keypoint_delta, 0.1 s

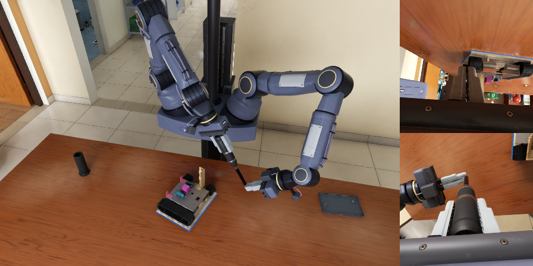R 80 673 754, 46 87 -20, -70 49 52, 32. L 172 830 712, -72 61 33, -41 0 -91, 2. Base. Camera 915, -1 62 78, 100 1 0

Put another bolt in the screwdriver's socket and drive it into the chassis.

R500500500475516512525483487 L500499500502500504498500496
